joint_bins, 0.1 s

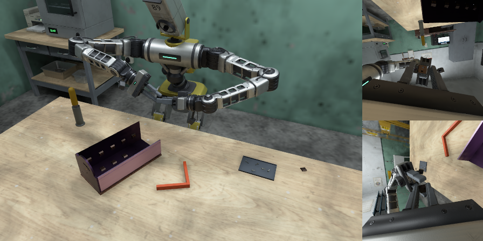R joints 105 41 -101 118 -59 24 46, 391 50 256, 8 88 -47, 28 -47 -83, 18. L joints 91 65 -102 115 -3 40 61, 388 72 244, -1 -99 -12, 93 -6 36, 39. Torso joints 330. Base. Camera 1281 473 824, -77 -27 -58, -33 94 1

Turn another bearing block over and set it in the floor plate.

127 129 129 128 129 129 127 0 127 129 128 127 128 130 127 90 128 128 128 128
